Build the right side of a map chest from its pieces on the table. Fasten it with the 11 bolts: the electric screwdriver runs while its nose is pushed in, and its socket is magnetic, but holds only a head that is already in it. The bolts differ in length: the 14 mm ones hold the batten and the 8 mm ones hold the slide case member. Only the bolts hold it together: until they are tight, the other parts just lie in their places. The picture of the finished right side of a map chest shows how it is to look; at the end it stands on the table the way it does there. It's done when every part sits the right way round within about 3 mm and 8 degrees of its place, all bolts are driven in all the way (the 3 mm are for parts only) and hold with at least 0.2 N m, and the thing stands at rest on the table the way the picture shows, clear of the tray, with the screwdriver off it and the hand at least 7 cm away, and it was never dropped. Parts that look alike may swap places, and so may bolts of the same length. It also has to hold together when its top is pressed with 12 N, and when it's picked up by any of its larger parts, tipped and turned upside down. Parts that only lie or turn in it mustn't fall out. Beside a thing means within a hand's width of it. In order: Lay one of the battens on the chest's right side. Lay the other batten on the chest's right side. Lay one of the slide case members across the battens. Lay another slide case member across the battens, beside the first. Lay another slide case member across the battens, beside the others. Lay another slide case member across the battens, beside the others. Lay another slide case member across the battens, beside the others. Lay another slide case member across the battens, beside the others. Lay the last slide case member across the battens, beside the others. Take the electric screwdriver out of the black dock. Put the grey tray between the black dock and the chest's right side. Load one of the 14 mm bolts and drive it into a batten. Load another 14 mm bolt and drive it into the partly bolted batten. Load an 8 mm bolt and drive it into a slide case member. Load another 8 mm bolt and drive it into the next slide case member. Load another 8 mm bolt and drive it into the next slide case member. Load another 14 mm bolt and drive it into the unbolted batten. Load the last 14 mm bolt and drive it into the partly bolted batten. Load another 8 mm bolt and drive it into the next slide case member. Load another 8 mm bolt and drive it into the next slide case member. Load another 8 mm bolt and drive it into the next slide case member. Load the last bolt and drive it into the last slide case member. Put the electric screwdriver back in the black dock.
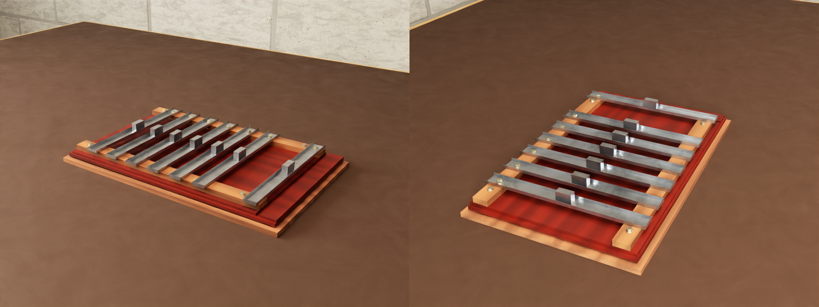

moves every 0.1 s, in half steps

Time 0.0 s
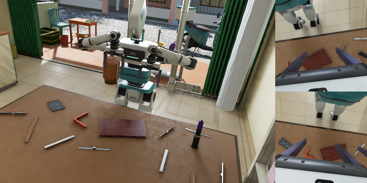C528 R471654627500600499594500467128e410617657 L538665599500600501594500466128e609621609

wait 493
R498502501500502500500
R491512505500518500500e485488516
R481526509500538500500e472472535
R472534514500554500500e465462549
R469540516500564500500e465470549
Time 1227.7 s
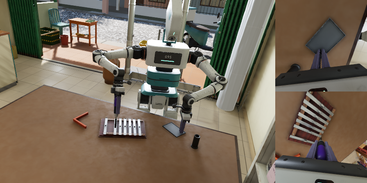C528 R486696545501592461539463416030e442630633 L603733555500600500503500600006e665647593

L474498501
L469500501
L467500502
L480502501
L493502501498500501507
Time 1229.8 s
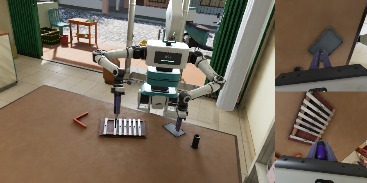C528 R486696545501592461539463416030e442630633 L595729556500600500502500600013e660647591

L515500505500470500500
L525500507500456500508
L529500509500450500508
L528500510500456500500
L521500509500466500500
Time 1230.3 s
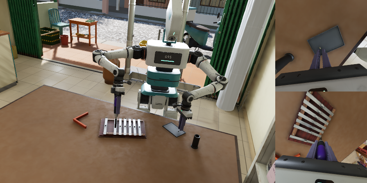C528 R486696545501592461539463416030e442630633 L602729558500600499464500593010e666647594

L511500504500480500500
L506500500
hold
hold
hold
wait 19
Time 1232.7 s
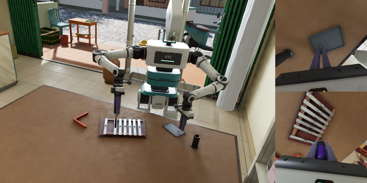C528 R486696545501592461539463416030e442630633 L603729558500600500458500591010e668648595

L497502500500494500500
L493504501500478500500
L489508499500468500500
L490512498500470500500
L496514498500478500500
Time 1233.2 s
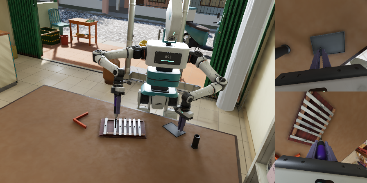C528 R486696545501592461539463416030e442630633 L601731558500600500440500580010e666649594

L499514498
L498512501500498500497
L500508503
hold
L502502499500500500497
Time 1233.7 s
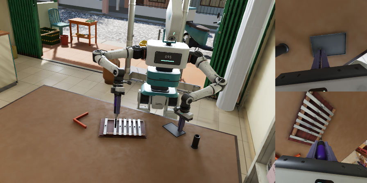C528 R486696545501592461539463416030e442630633 L601733558500600500438500578002e665651595

L502502499
hold
hold
hold
L500502500500500500508
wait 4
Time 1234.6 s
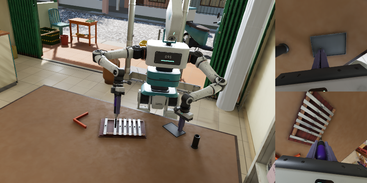C528 R486696545501592461539463416030e442630633 L601733558500600500438500578002e665651595

hold
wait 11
L500502500500500500490
R504486502499502498500 L500494500
R508468503502506496500 L500486500
R531464508505522485500 L500474500
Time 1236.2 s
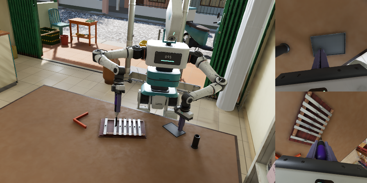C528 R487691546502592461534463414030e442629633 L601731558500600500438500578002e665650594

R561472516510540472500 L500466500
R576484521515552466500 L496462501501504504500
R578490522520554465500e515496471 L489460502501510510500
R576492524521554466500 L480468504499516517500
R575488522521556466500 L474480504498522525500
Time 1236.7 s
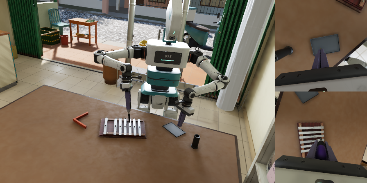C528 R508688551516595472478476405030e446629625 L598722559490600500446495584002e669646595

R578488522522556468500 L473490505498524528500
R576486521526556469500 L473492505495524528500
R576488521528556471500 L470492505495524528500
R578490522529554472500e520500472 L471492504495522528500
R579492521530554474500 L471492504492522528500
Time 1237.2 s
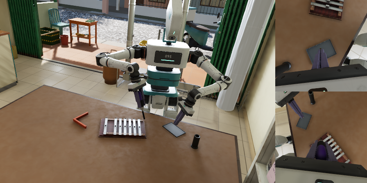C528 R530685557531594484431511429030e451630617 L590720560464593501469487594002e676649600

R578490520532554475500 L473492505490522528500
R578490520533554477500 L471490504490522528500
R575488519534554478500 L471492504490520528500
R575490519538554480500 L474492504488518526500
R578492520540552482500 L478492506488518526500
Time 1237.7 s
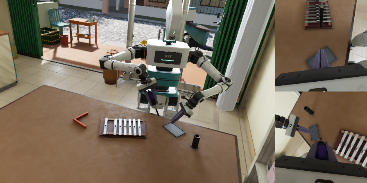C528 R551683562545589496412543481030e459633609 L582717561442581501490493599002e680653606

R568506515531540487500e526508475 L478492506488516523500
R553524509519524491500 L481494503490512519500e509516511
R535528504509512495500 L484494503492510515500
R523524502 L490492501492508512500
R510516499 L494498502495504507500
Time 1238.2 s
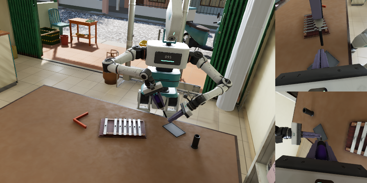C528 R563689564550587499413550501030e465636604 L578715562430572501501500600002e682657609

R503504500 L497500500498502504500
hold
R498498501
hold
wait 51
R503498495
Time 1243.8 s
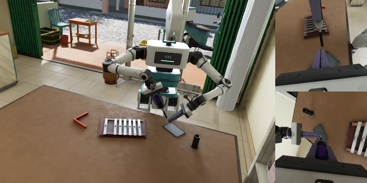C528 R563689564550587499413550501030e465636604 L578716562429571501502501600002e682658610

R505500490
R505502490
R503504492
R503504495 L501498502
R503504497497498500500
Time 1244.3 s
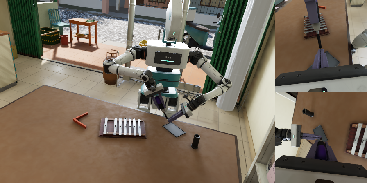C528 R564690562550587499413550501030e467637602 L578715562429571501502501600002e682658610

R503504497487480501500 L500498500
R503502497477462501500
R502502499474454501500 L497498500500500500500
R500502503473452500500
R500500506473452500500
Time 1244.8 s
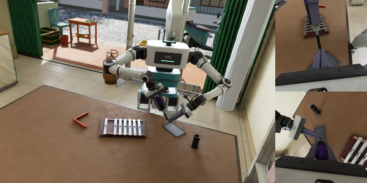C528 R564691561550587499419546463030e467638602 L578716562430571501502500600002e682658610

R501500507473454500500
R505500506474454501500
R507498502474452501500
R507498499473452500500
R506500498473452500500
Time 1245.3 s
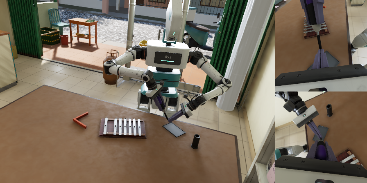C528 R565690562549587499445530422030e468639602 L578716562430571501502500600001e682658609

R502500499473452500500
R499500498473456500500
R500502500483474499500
R500502500497498500500
R500502500517530501500e500492497
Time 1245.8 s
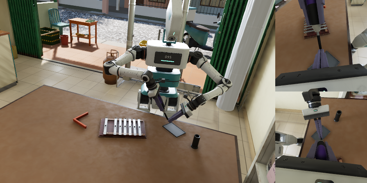C528 R565690562550587499470516406030e468639602 L578716562430571501502501600001e682658609

R502502499533558501500
R500500497540570500500
R500500497540572500500
R500502500540572500500
R500502500540572500500
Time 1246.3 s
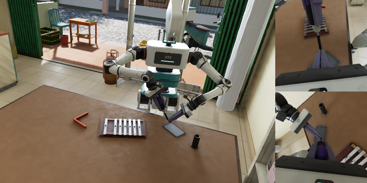C528 R565690562549587499428541444030e468638602 L578716562430571501502500600002e682658609

R500502500540572500500
R500500500536564498500
R502500499517530498500
R502500499497498500500
R500498500493490501500
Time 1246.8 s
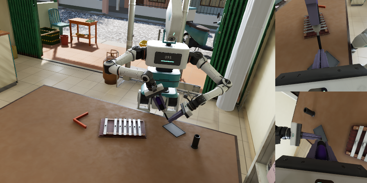C528 R565691562549587499413549495030e467638602 L578716562430571501502500600002e682658609

R498498501497494500500
hold
R500498500
hold
hold
hold
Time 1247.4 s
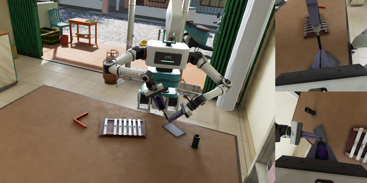C528 R564690562549587499413549491030e467638602 L578715562430571501502500600002e682658609

hold
hold
R499498498
hold
hold
R498498501
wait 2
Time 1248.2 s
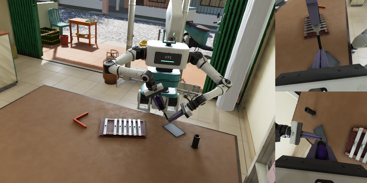C528 R564690562549587499413549491030e467638602 L578715562430571501502500600002e682658609

hold
hold
R500496500
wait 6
R498500501504508499500
R498502501508516501500
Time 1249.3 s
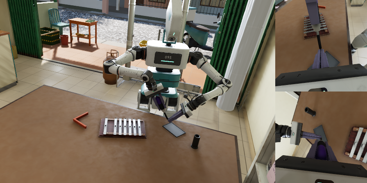C528 R564690562550587499413549493030e467638602 L578715562430571501502500600002e682658609

R500502500500500500500
R503502500484472500500
R503502500476456500500e500498500
R500500497473454500500
R500498497473454500500
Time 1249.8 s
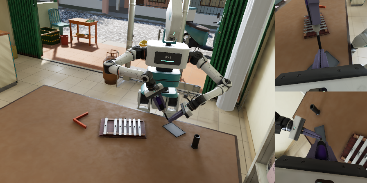C528 R564691562550587499418547467030e467637602 L578716562430571501502500600002e682658609

R503498497472452501500
R504498502472452501500
R504498505473454500500
R502498506473454500500
R502500506473452500500
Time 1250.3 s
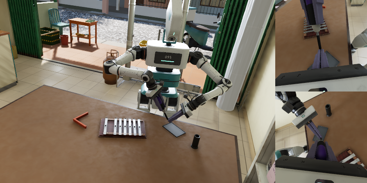C528 R565690562549587499440533428030e467638602 L578715562430571501502500600002e682658609

R501502504473452500500
R498502501474454501500
R500500500482468500500
R502500499
R503500497511518501500
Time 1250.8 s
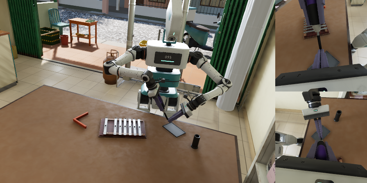C528 R565691563550587499471515405030e467639602 L578716562430571501502500600002e682658609

R503502497530550501500
R502502499538568498500
R500502500540572500500e497492500
R500502500540572500500
R500502500540572500500
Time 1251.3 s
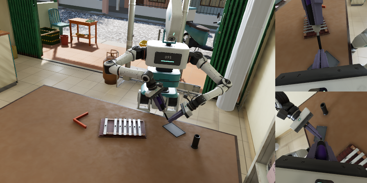C528 R565691562549587499426541447030e468638602 L578716562430572501502500600002e682658609

R500500500541572499500
R499500498540570500500
R500500500523542499500
R500500500502504499500
R500500500494490500500
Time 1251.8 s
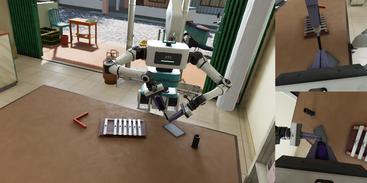C528 R565691562550587499413549494030e467638602 L578715562430571501502500600002e682658609

hold
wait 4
R500498500
R498496501
hold
R500496500500498500500
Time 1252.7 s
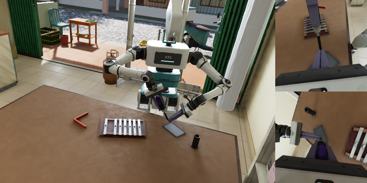C528 R565691562549587499413549491030e467638602 L578715562430571501502500600001e682658609

R500498500
hold
hold
hold
R500500500
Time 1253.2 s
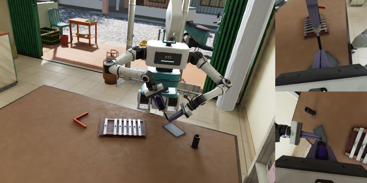C528 R565691562549587499413549491030e467638602 L578715562430571501502500600002e682658609

R503504500
hold
hold
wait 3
L498498501500500500515
L498498501500500500510
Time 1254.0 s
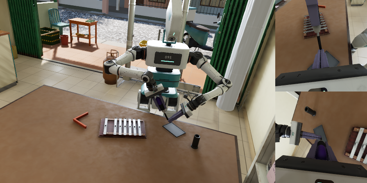C528 R565691562549587499413549491030e468638602 L578716562430572501502500600002e682658609

hold
L500500500
hold
hold
hold
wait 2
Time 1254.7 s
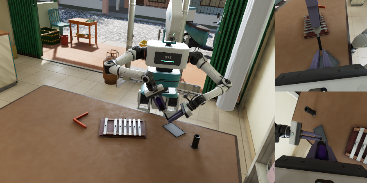C528 R565692562549587499413549491030e468638602 L578715562430571501502500600012e682658609

hold
hold
hold
hold
hold
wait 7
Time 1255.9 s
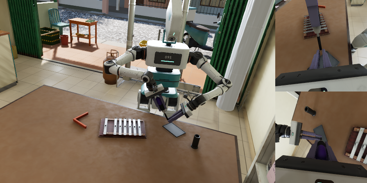C528 R565692562549587499413549491030e468638602 L578715562430571501502500600012e682658609

hold
hold
hold
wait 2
R493486501 L502498499
R483470502 L503496500
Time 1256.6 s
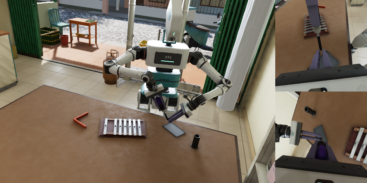C528 R564691562549587499413549491030e467638602 L578715562430571501502500600012e682658609

R459468496493490504500 L507492499
R433478487485474507500 L510492502500500500505
R412490475481460511500 L521490509505494493500
R403500468476450515500 L536488517511488485512
R402506466476446518500e482484516 L547484523513484478500
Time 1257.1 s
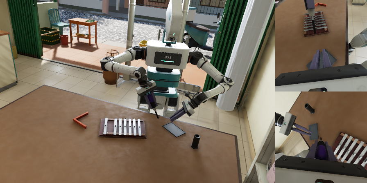C528 R545686557542591499417538460030e461634607 L583713564434575501497497600020e686655611

R402508466478446517500 L552486529515482474510
R400510467479444516500 L552486529515480474500
R397512467480444517500 L553488528515478474506
R397508467482444519500 L555486527515478474500
R399506469483442517500 L553484528513476473506
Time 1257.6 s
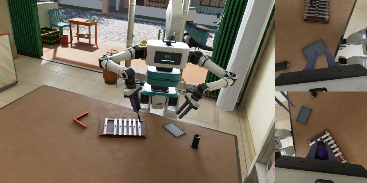C528 R517689548527596500446515417030e457632610 L598709571454589500475487596036e691645613

R399506469486442517500 L552482529510476472500
R397506467486442517500 L553484528509476474507
R400504467489440518500 L552486526509476474500
R400506467492440518500 L551484528509476474505
R399508466493442517500 L549484526506476473500
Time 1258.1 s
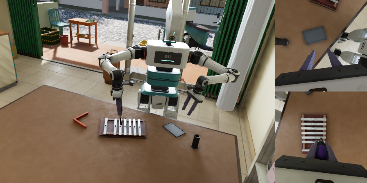C528 R489691540512599501497501400030e457630610 L612704579477597500450489586054e694639614

R400506467493442517500 L546484526505476475504
R411512474495448515500 L542486524503478479500
R428522481498458513500 L538488523503482482500
R457528487499474508500 L531490518503486485500
R485526492 L525492513502490487500
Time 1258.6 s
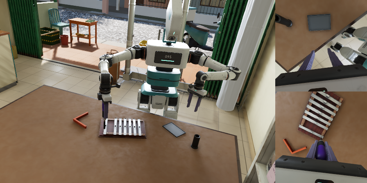C528 R468696534500600501538500408030e460630607 L623701585496600499433498574058e695636614

R500516497498498501500 L518494508501492492500
L507498505500496497505
L501500502500500500500
hold
L500500500500500500497
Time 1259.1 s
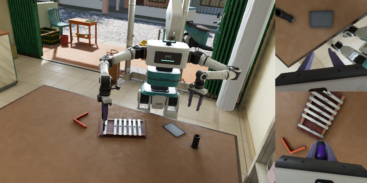C528 R468699533500600500539500408030e460631607 L626700586500600499431500572063e695635615

hold
hold
hold
hold
hold
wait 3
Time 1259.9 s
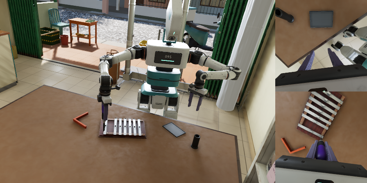C528 R468699533500600500539500408030e460631607 L626700586500600499431500572060e695635614

hold
hold
hold
hold
hold
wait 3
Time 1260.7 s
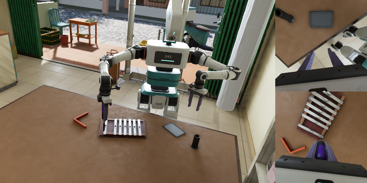C528 R468699533500600500539500408030e460631607 L626700586500600499431500572060e695635614

hold
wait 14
R504504502
R510510502
R510512502
R506512500
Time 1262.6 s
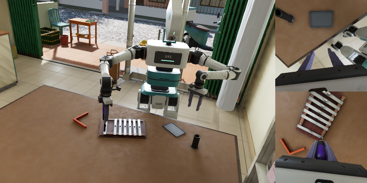C528 R469701534500600500539500408030e460632608 L626700586500600499431500572060e695635614

R502510499
R502508499
R502504499
hold
hold
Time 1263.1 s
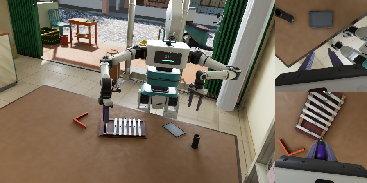C528 R469703533500600500539500408030e460633607 L626700586500600499431500572060e695635614

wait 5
R500500503
R498502501
R498502494507500499500
R494502484517500496500
R501502483518500500500
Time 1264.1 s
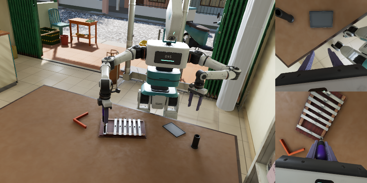C528 R469703532502600506539505408030e466632602 L626700586500600499431501572060e695635615

R519502494507498518500
R527502503494498527500 L498500501
R516502515483498517500
R504500523476500505500
R494500527472500492500
